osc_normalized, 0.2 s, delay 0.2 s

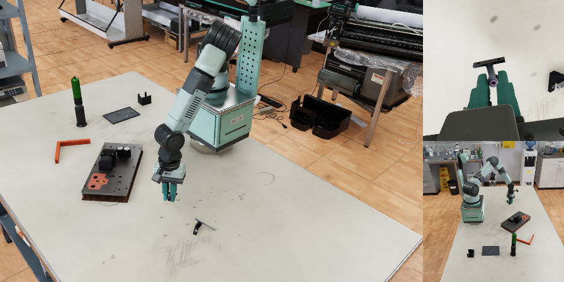R 405 231 73, 3 3 -100, -62 78 0, 14. Camera 1001 1020 933, -59 -60 -54, -74 68 5

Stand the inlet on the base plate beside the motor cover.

[-0.202, 0.048, -0.009, 0.015, -0.003, 0.296, 0.87]
